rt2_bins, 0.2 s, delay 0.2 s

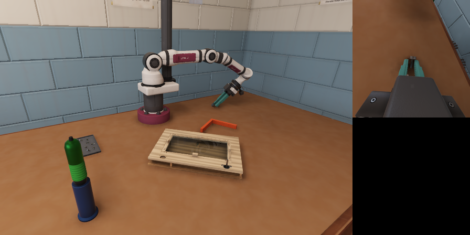R 30 411 18, -31 -58 -75, -94 31 14, 16. Camera 873 -397 426, -78 48 -40, 52 86 2

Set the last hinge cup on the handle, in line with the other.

0 128 128 128 128 128 128 178
